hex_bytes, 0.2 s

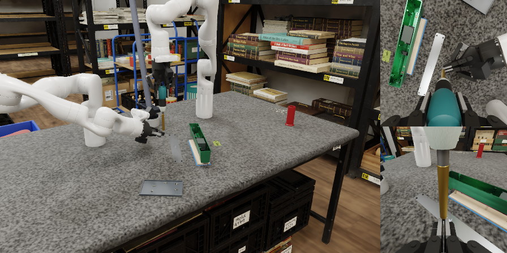R -128 531 1253, 56 43 71, 78 0 -62, 2. L -115 355 1270, 1 100 0, -89 1 -46, 37. Camera 628, 0 37 93, 100 -1 0

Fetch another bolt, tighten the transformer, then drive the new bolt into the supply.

8007FF800800800800FFF7FB8048038017F7B7CAF1
